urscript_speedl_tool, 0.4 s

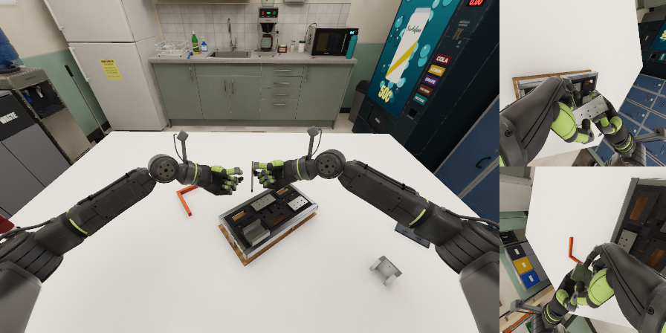R 4 373 434, -100 0 2, 1 86 51, 18, tips 17 25 107, 17 71 108, 6 45 63, -10 43 56, -22 41 51. L -16 382 418, 100 0 -2, -1 -86 -50, 29, tips 16 -17 107, 16 -77 108, 6 -44 74, -10 -41 66, -21 -39 60. Base. Head 1 39. Camera 585, 0 64 77, 100 0 0

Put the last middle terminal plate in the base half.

speedl(in_tool([0.000, 0.000, 0.000, 0.00, 0.00, 0.00]), a=5) # right
rq_move(247) # right
set_thumb([0.000, 0.000, 0.000]) # right
set_index([0.000, 0.000, 0.000]) # right
set_middle([0.000, 0.000, 0.000]) # right
set_ring([0.000, 0.000, 0.000]) # right
set_little([0.000, 0.000, 0.000]) # right
speedl(in_tool([0.005, 0.000, 0.030, 0.00, -0.01, 0.02]), a=5) # left
rq_move(180) # left
set_thumb([0.000, 0.000, 0.000]) # left
set_index([0.000, 0.000, 0.000]) # left
set_middle([0.000, 0.000, 0.000]) # left
set_ring([0.000, 0.000, 0.000]) # left
set_little([0.000, 0.000, 0.000]) # left
set_base([0.000, 0.000, 0.000])
set_head([0.00, 0.00])
